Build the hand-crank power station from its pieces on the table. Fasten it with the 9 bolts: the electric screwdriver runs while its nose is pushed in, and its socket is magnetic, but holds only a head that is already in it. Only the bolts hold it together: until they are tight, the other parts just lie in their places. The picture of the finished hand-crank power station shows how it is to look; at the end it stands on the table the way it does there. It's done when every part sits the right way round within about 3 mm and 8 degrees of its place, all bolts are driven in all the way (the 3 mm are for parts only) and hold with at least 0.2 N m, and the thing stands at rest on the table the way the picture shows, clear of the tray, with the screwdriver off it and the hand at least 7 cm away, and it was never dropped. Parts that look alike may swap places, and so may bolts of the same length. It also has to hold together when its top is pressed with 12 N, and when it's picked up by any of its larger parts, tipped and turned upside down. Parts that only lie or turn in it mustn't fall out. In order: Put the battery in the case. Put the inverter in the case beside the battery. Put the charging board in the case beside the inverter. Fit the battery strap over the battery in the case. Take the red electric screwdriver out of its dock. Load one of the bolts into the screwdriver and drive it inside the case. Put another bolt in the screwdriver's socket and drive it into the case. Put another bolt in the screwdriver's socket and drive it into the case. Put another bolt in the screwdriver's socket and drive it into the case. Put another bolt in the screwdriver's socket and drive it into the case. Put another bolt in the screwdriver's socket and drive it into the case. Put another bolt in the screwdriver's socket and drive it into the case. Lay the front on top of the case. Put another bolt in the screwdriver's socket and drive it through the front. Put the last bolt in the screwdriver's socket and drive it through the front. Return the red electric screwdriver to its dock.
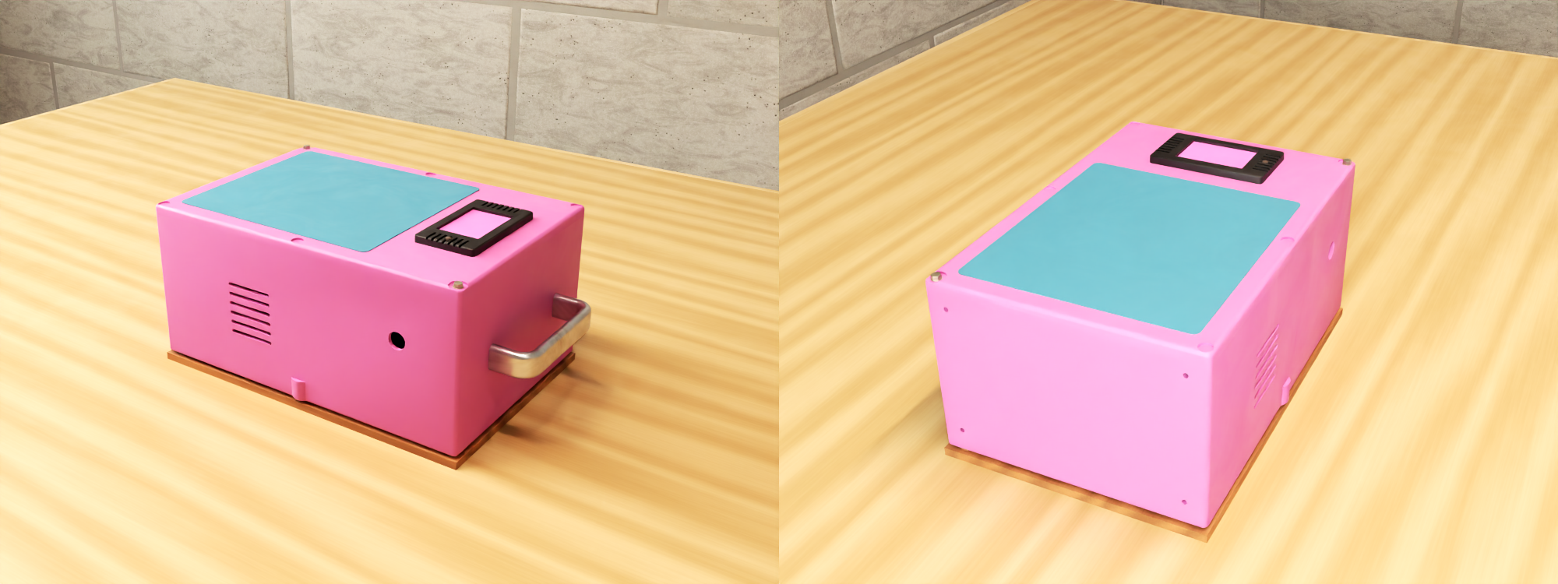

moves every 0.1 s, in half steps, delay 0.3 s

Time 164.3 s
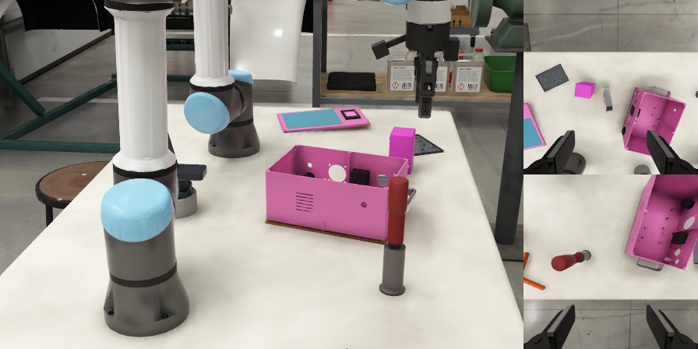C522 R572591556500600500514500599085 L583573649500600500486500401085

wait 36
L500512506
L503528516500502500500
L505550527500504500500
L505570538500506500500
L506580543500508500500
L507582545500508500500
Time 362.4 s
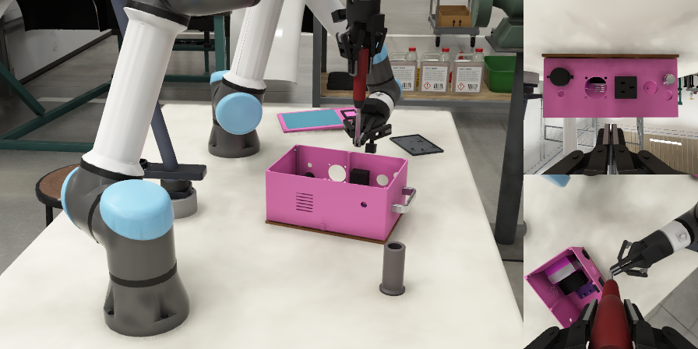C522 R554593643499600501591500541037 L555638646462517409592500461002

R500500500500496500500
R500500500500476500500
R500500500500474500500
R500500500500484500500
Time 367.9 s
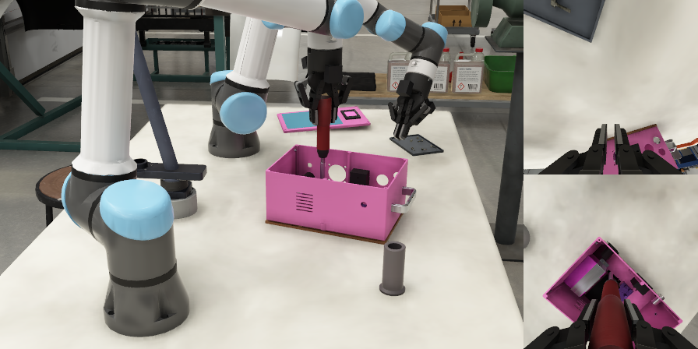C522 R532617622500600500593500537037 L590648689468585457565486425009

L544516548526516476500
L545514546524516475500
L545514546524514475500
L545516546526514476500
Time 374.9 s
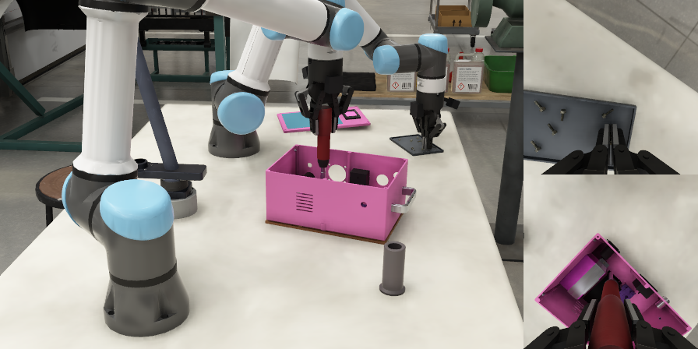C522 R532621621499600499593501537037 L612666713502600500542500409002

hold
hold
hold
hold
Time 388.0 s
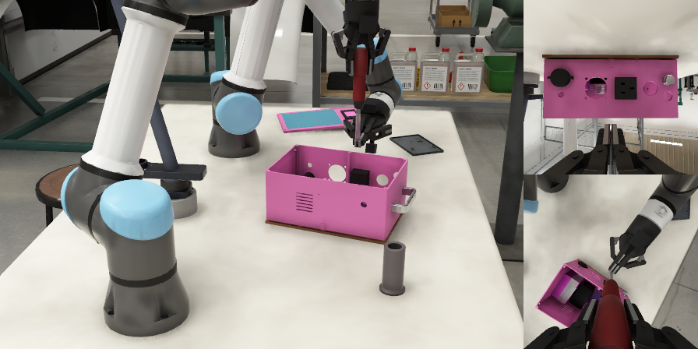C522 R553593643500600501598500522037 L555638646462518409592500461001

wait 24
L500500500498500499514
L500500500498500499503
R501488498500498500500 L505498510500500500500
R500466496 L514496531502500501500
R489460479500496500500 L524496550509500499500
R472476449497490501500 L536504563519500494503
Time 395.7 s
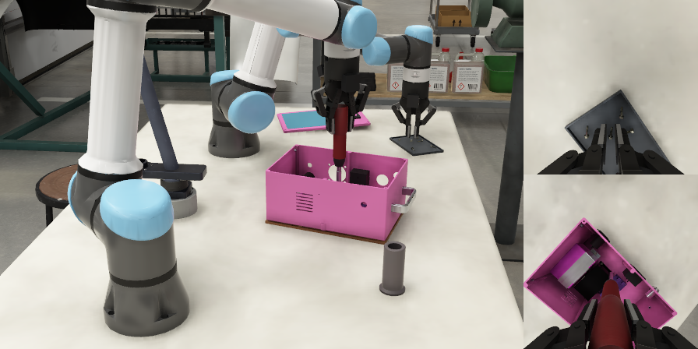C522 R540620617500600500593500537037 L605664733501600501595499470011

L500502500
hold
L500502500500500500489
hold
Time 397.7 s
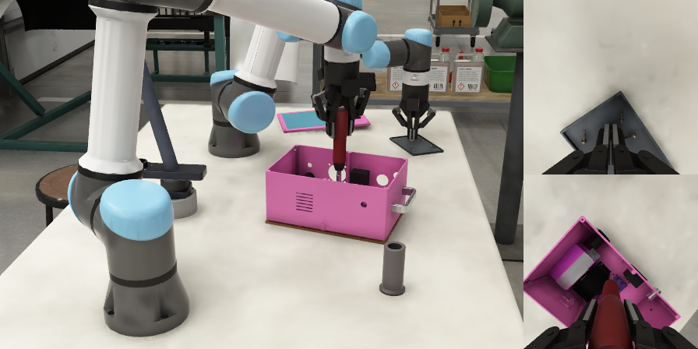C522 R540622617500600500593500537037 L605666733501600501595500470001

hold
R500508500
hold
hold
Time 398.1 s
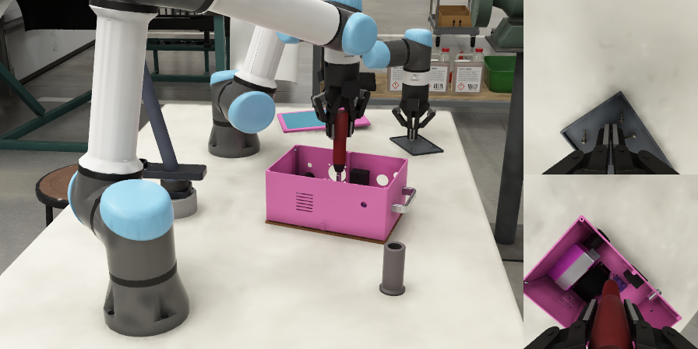C522 R540622617500600500593500537037 L605666733501600501595500470001

hold
hold
R500508500
hold
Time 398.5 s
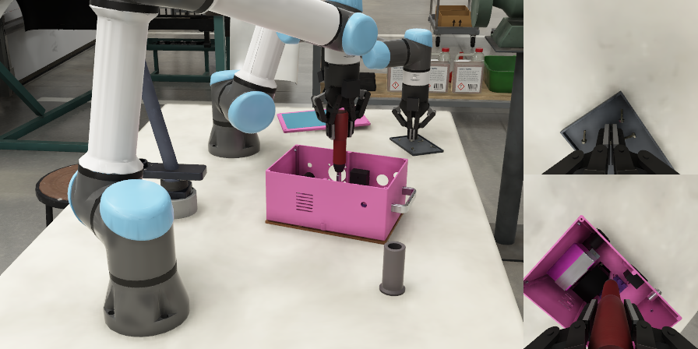C522 R541622617499600500593501537037 L605666733501600501595500470001

hold
R498508499
hold
R500508500
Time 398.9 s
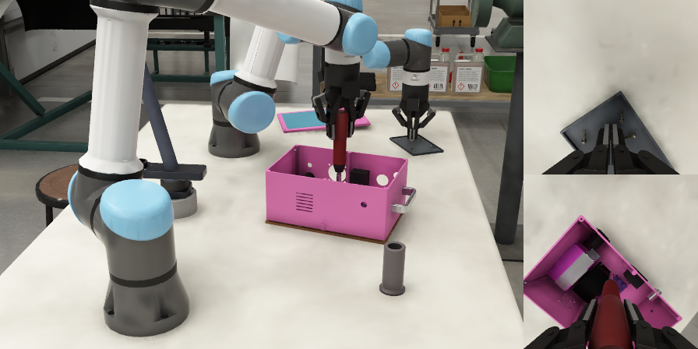C522 R541623617499600500593501537037 L605666733501600501595500470001

hold
hold
hold
hold
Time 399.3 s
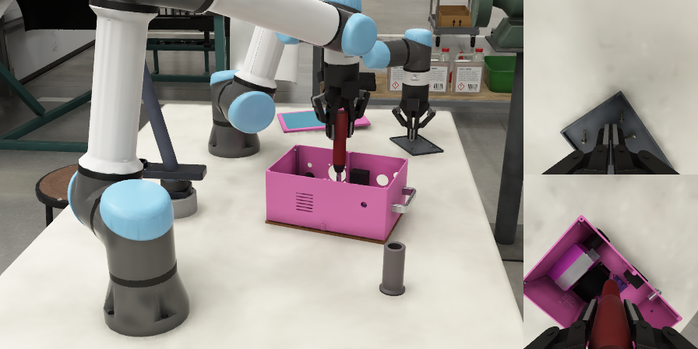C522 R540623617500600500593500537037 L605666733501600501595500470001

R501510498
hold
hold
hold
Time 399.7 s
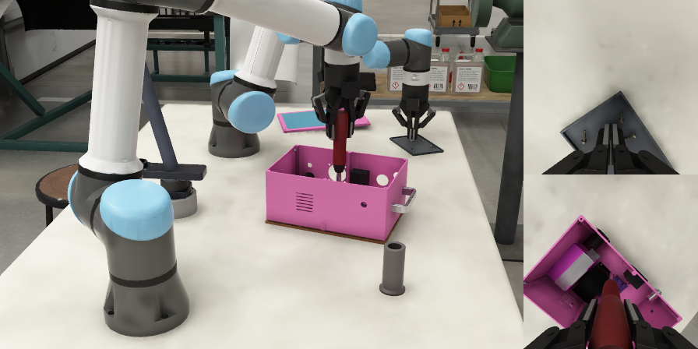C522 R540623617500600500593501537037 L605666733501600501595500470001

hold
hold
R498508499
hold
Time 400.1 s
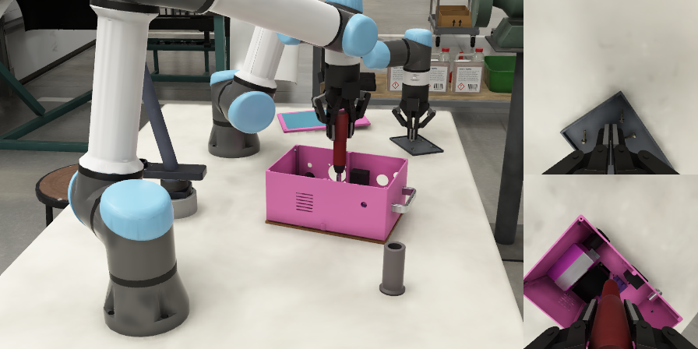C522 R541623617499600500593501537037 L605666733501600501595500470001

R500508500
hold
hold
R498510499
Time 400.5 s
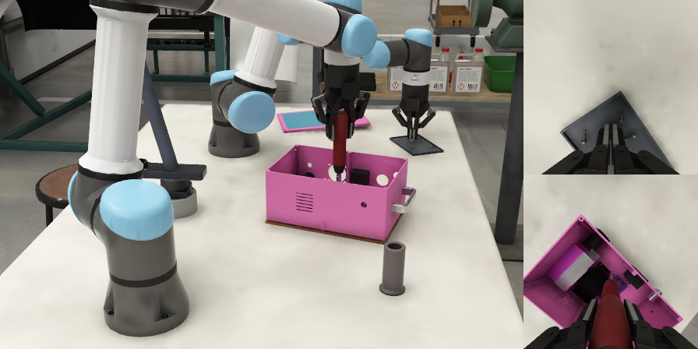C522 R540623617500600500593500537037 L605666733501600501595500470001

hold
hold
hold
hold
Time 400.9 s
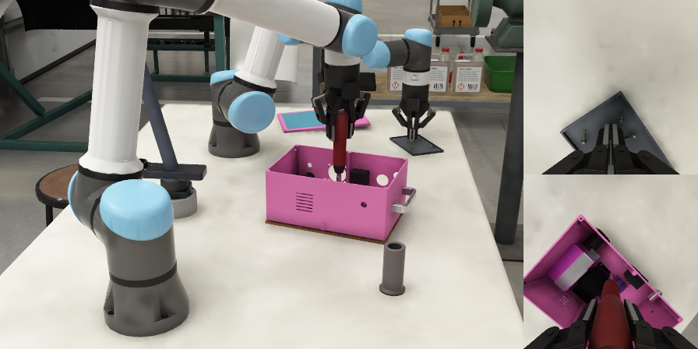C522 R540623617500600500593500537037 L605666733501600501595500470001

hold
hold
hold
hold
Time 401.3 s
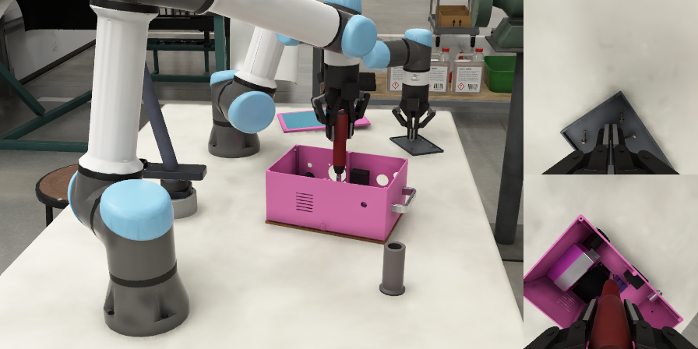C522 R540623617500600500593500537037 L605666733501600501595500470001

hold
hold
R500508500
R500508500
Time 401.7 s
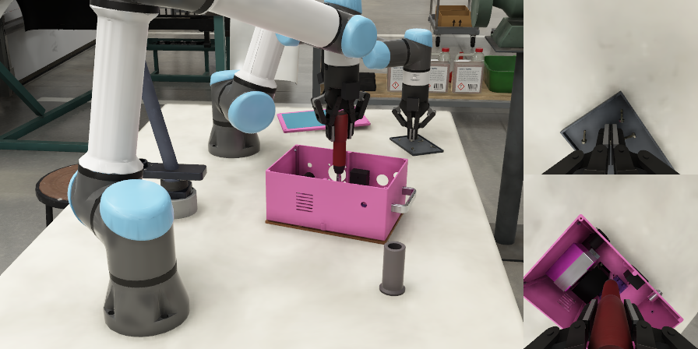C522 R540624617500600500593500537037 L605666733501600501595500470001

hold
hold
hold
hold
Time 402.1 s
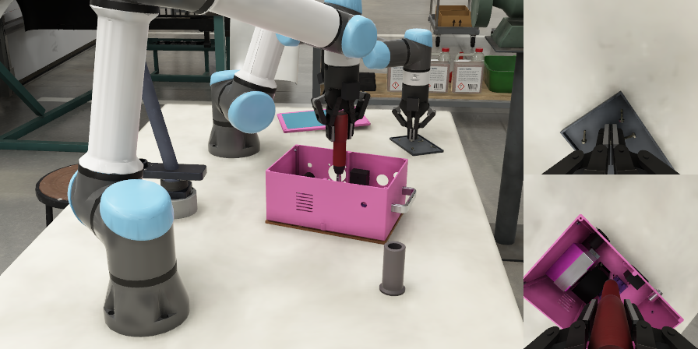C522 R540624617500600500593500537037 L605666733501600501595500470001

hold
hold
hold
R500502500 L498494499
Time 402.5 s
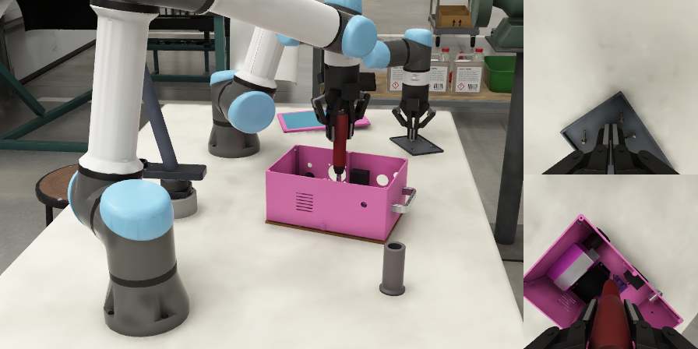C522 R540624617500600500593500538037 L605666733501600501595500470001

R500484500 L498476495497500501500
R500462500 L491460484493500502500
R500438500 L477458459483502506500
R499424502 L464464436472502511500
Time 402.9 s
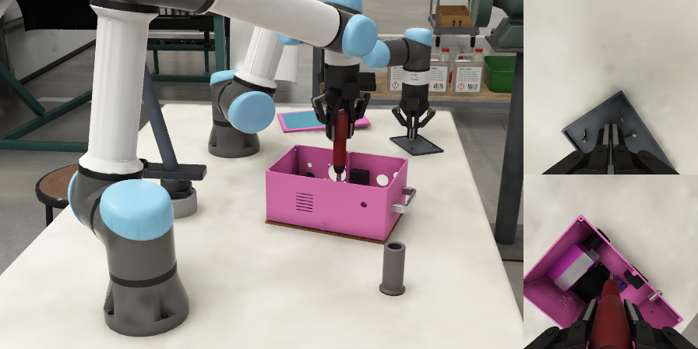C522 R540622617499600500593500537037 L605663732501600500595500470001

R501420503 L456472424467502513500
R501422503 L456482424465502515500
R501418503 L456484424465502515500
R503422510500504500500 L455482421463502514500
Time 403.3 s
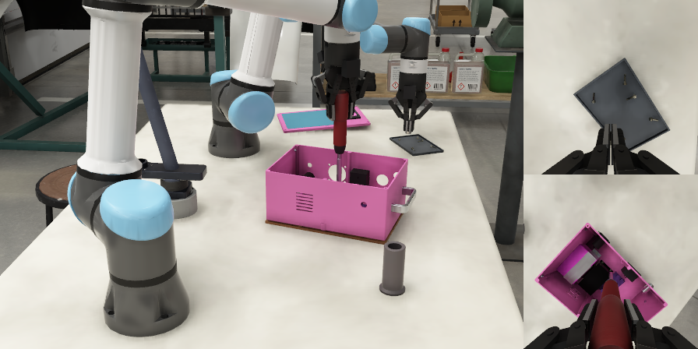C522 R540608617500600500593500537037 L598656720494598484595500469001

R514432526500510500500 L454482423463502514500
R525446548500518500500 L454482423463502514500
R534468570501528503500 L456482424465502515500
R542484582502534501500 L454482423465502515500
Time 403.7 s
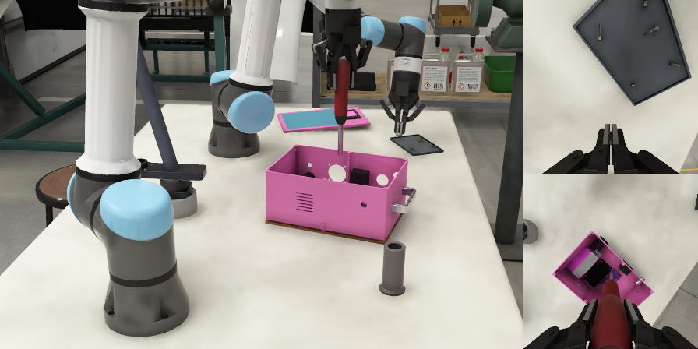C522 R542591620501600500594499534037 L588652703485590459594501467001

R542494582500534500500 L454482423463502514500
R536498569502528501500 L456480424463502514500
R524510545503518499500 L454480423465502515500
R510516519503510499500 L456482424465502513500
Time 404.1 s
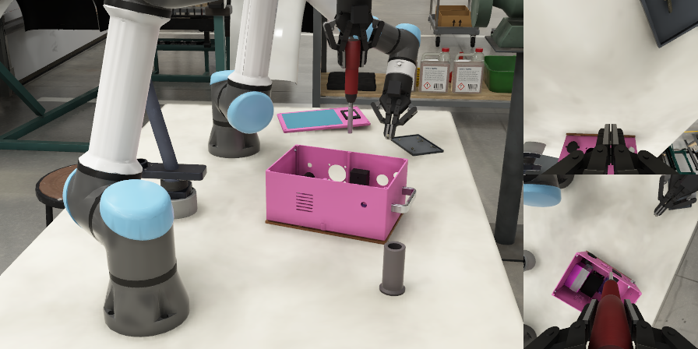C522 R550586637500600500599500511037 L578648686476575438594501465001

R504512506 L456480424463502514500
L457480426463502514500
L455480426465502515500
R500496500 L456480428465500515500
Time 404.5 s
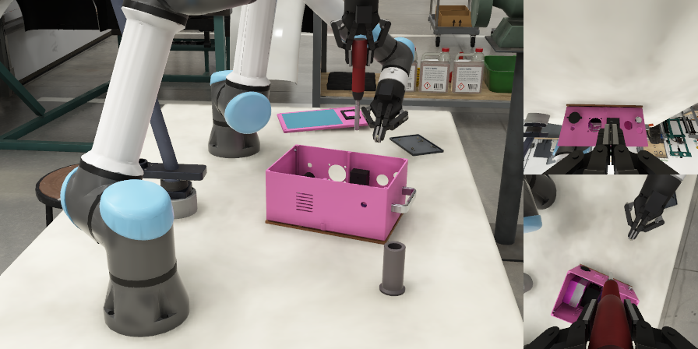C522 R553589643500600501600500501037 L569643669469554422593501463001

L457482431467500513500
L463486439471502510500
L472488455478502509500
L483494472485500507500
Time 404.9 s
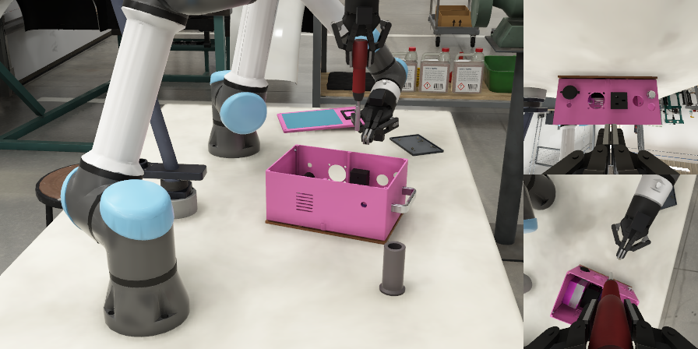C522 R553589643500600501600500501037 L559639653464530412592500462001

L492498486
hold
hold
hold
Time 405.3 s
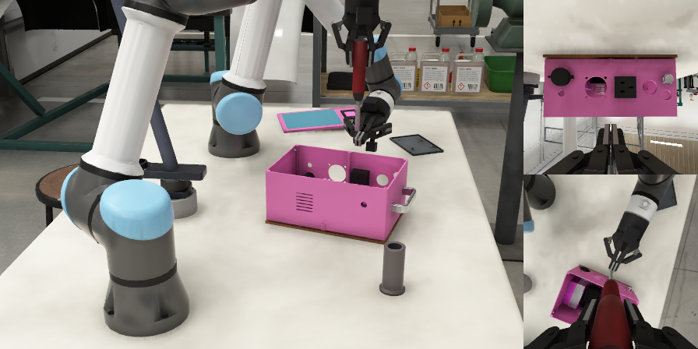C522 R553589643500600501600500501037 L555637646462518409592500461001

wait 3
R500502500
R501508498
R503514499
R503514499
R500512500500486500500 L500498500
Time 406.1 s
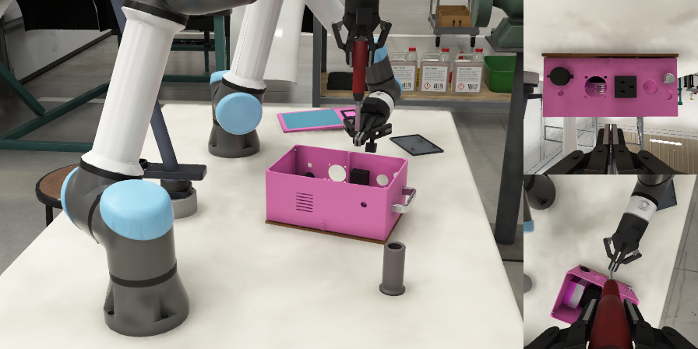C522 R553589643500600501600500501037 L555637646462518409592500461001

R500504500500450500500
R500502500500420500500
R500502500500410500500 L500500500
R500502500500408500500
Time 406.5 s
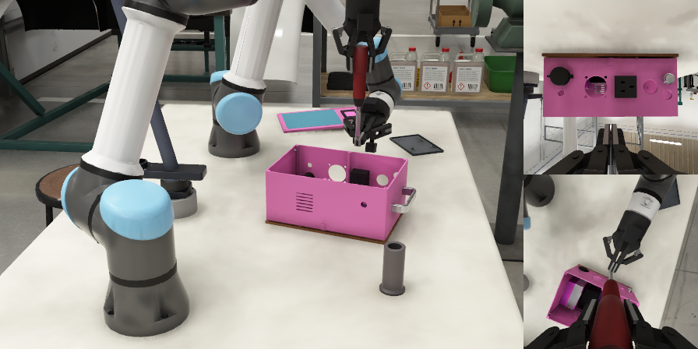C522 R554592643500600501599500511037 L555637646462518409592500461001

R500502500498410499500
R500500500498410499500
R500500500500408500500
R500500500500410500500
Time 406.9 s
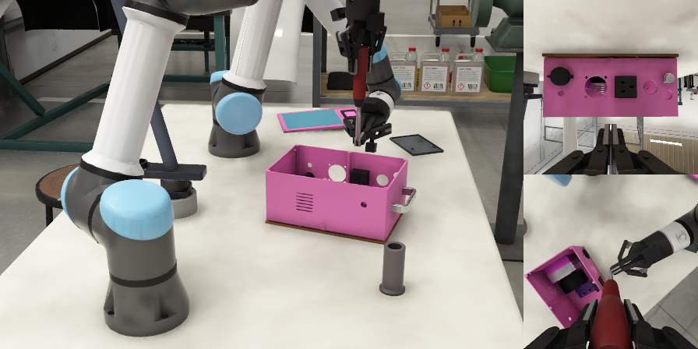C522 R554592643500600501570499571037 L555637646462518409592500461001

R500502500498428499500
R500502500498494499500
R500502500497560501500
R501500498499588502500
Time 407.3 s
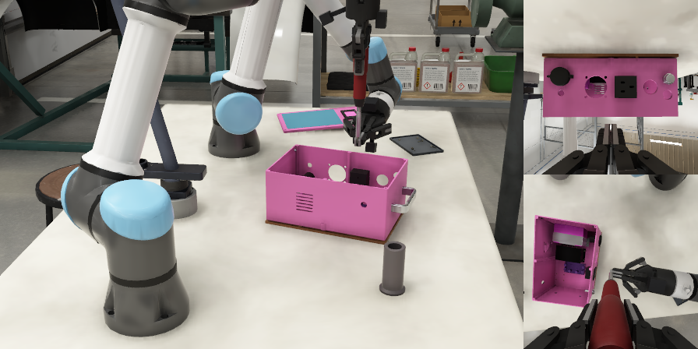C522 R554592643500600501510499600037 L555637646462518409592500461001

R501498498500590500500
R500498500498590499500
R500498500498592499500
R498498499498592499500
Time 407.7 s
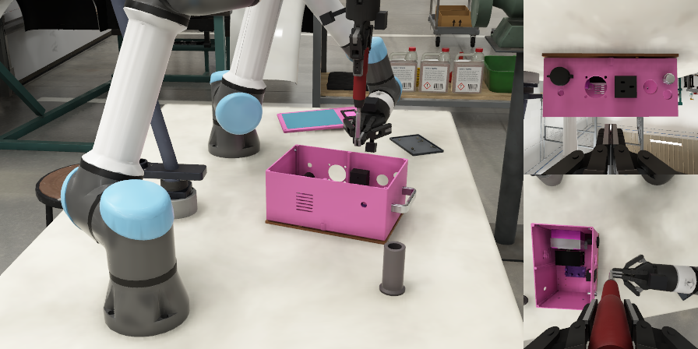C522 R554593643499600501550500587037 L555637646462518409592500461001

R499498497500590500500
R500500500498586499500
R500500500
R500500500498500499500
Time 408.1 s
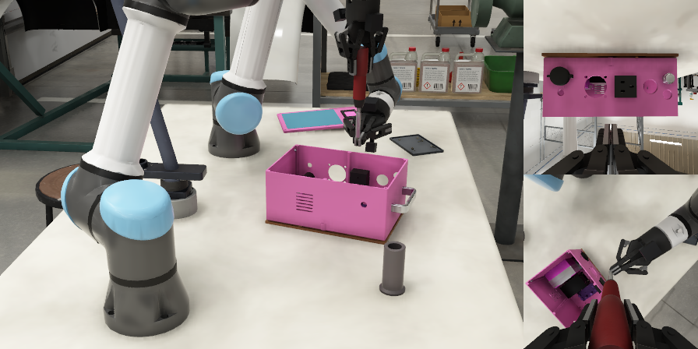C522 R554593643500600501594500534037 L555637646462518409592500461001

R501500498500478500500
R500500500499474502500
R500500500498482499500
hold
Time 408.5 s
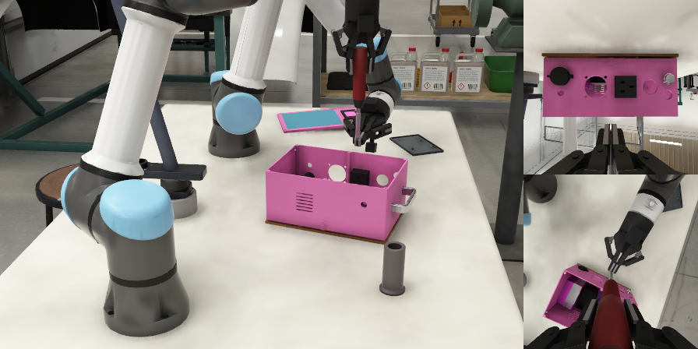C522 R554593643500600502599500512037 L555637646462518409592500461001

hold
hold
hold
hold
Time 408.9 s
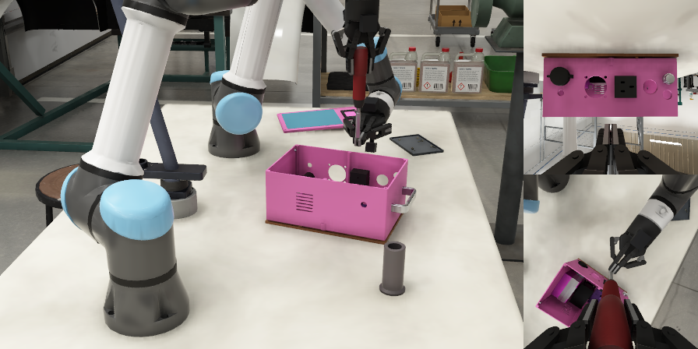C522 R554593643500600501598500522037 L555637646462518409592500461001

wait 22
L500500500498500499514
L500500500498500499503
R501498498 L501500503
R500478496 L509496521501498503500
R498460489500498500500 L521494540505496504500
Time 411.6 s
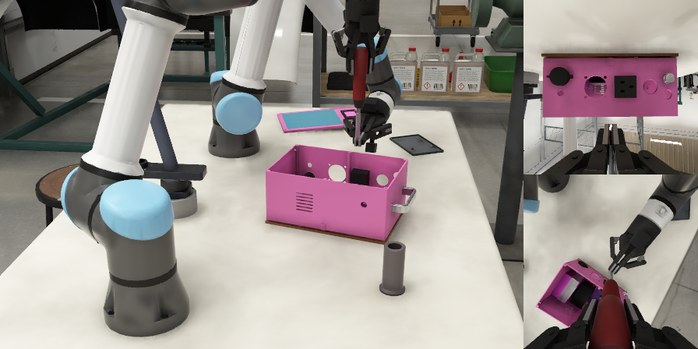C522 R554593643500600501598500522037 L555637646462518409592499461010

R494464459500496500500 L530500552510488508500
R489482426499494502500 L533506555517480513500
R485494407500492500500 L532508550520474514500
R487498403498490499500 L531510543522474515505
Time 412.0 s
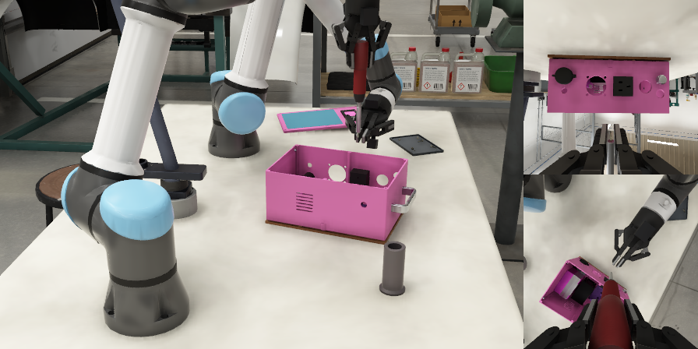C522 R553588638500600501597500524037 L559637653466520408594504466008

R487498403498490499500 L530512539522474517500
R484498405497492501500 L528512538522474517500
R484498405498492499500 L528510538522474515500
R486504405498492499500 L530510539524472515497
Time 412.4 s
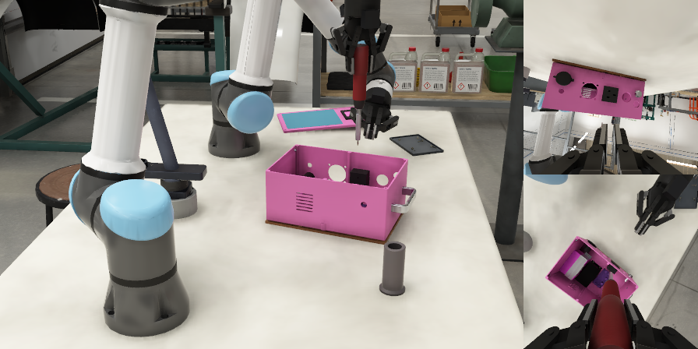C522 R550587617500600501595500530037 L566639664481531407597519487013

R490520424499492502500 L530512539524472515500
R494542449497494501500 L530512539522472515500
R498556471 L530512539522472515500
R499560491 L528510540522472515500
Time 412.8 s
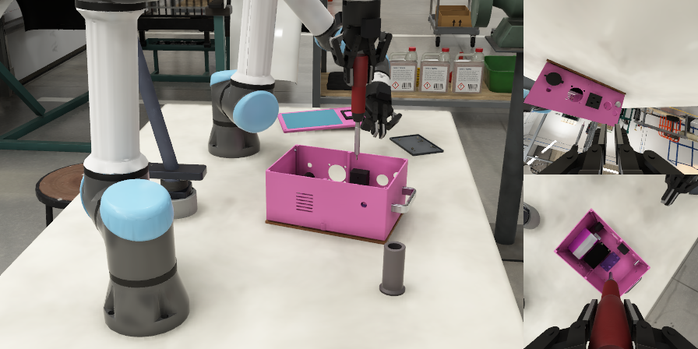C522 R547589598500600501593500536037 L572642672495544410594531510010

R498560499 L528510540522472515500
R497558501 L530512541524474515500
R499558502 L530512539524474515500
R499560502 L530512541522472515500
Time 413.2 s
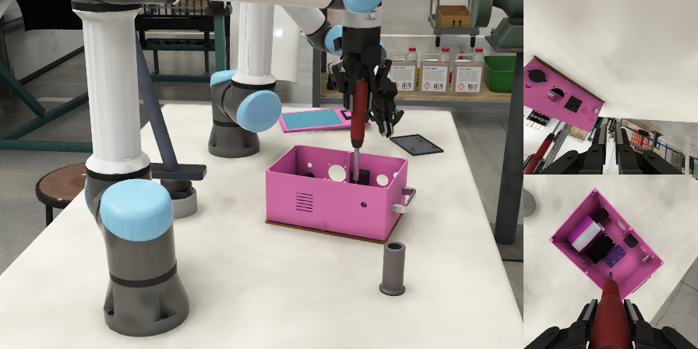C522 R547603594500600500593500537037 L579644681506558419585539534010

R500548500 L530510541522472515500
R500534500 L529510543524472515500
R500516500 L527510542524472515500
L527510542522472515500
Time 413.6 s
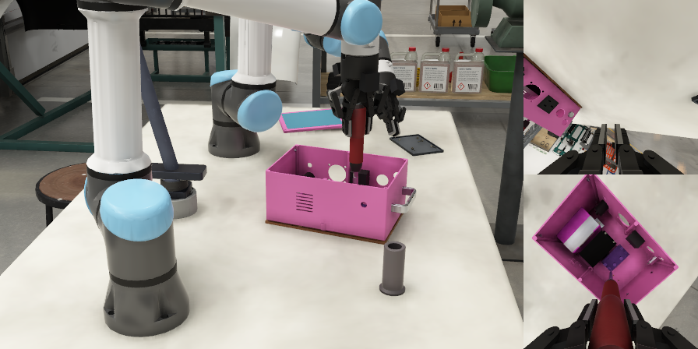C522 R547616594500600500593500537037 L585647691513571431571541557010

L527510542522474515500
L529510543522474515500
L528512540522474515500
L528512540522472515500
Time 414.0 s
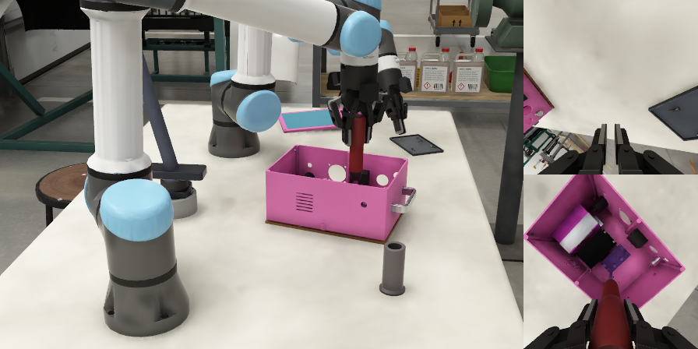C522 R547618594500600500593500537037 L591649700517583447553538576010

L527510542524472515500
L527510542524474515500
L525510541522474517500
L526510544522472517500
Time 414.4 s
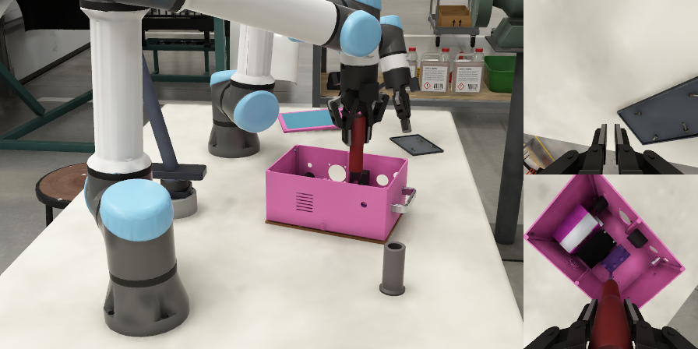C522 R547618594500600500593500537037 L597651710515592465531529590010

L527508542522474515500
L527510542524474515500
L525510541522474515500
L526514539520476514500
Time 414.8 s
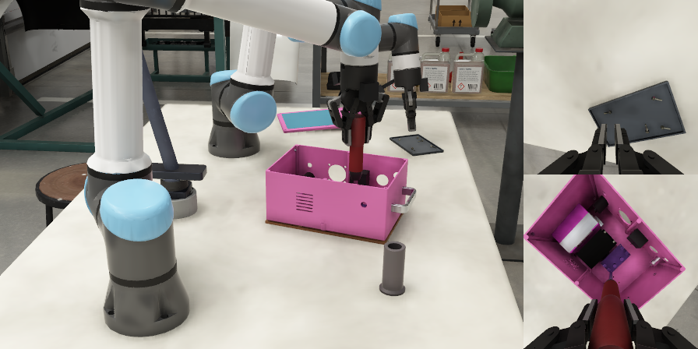C522 R547618594500600500593500537037 L603653719509598482509517598010

L520518531517480513500
L512522519512488509500
L505516508508494503500
hold
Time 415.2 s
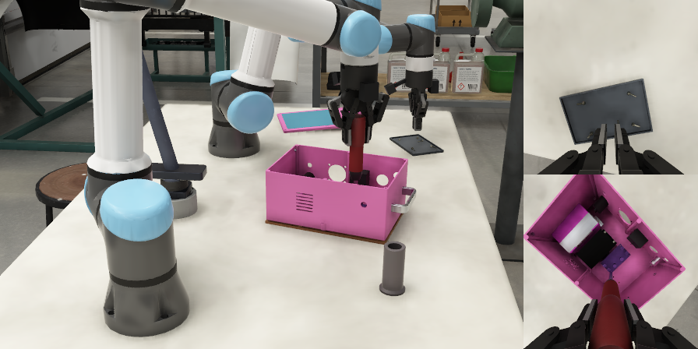C522 R547618594500600500593500537037 L608656728500600497490503599010

L500500500
hold
hold
hold
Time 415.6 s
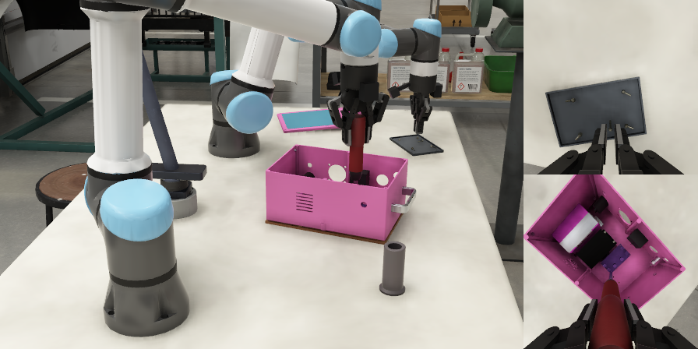C522 R547618594500600500593500537037 L609658729498600500487500599010

hold
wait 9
L500504500
R500502500 L500512500
R500504500 L500520500500498500500
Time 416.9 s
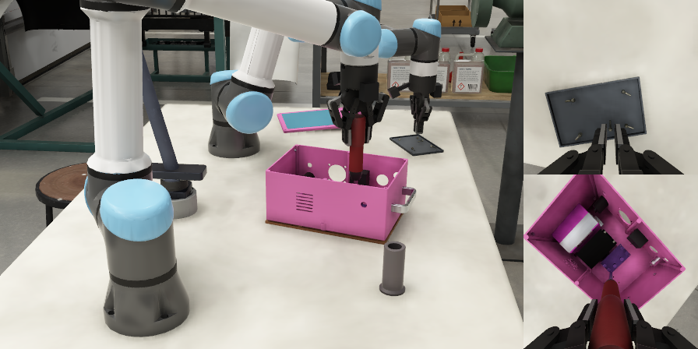C522 R547618594500600500593500537037 L609658729498600500488500599010

R500504500 L500524500
R500504500 L500524500
R500504500 L500520500
R500504500 L500514500
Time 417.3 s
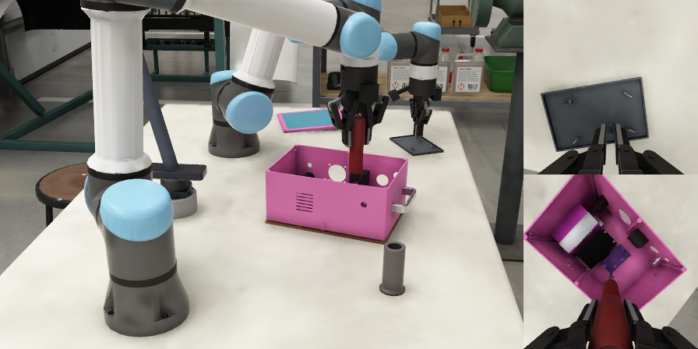C522 R547619594500600500593500537037 L609662729498600500487500599010

R500504500 L500508500
R500506500 L498504499
L498502499
L500502500
